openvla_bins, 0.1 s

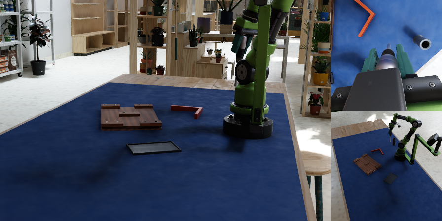R 285 -236 1748, -27 88 39, 81 -1 59, 37. Camera 434, 2 -97 -23

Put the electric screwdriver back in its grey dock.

145 126 135 130 140 127 0
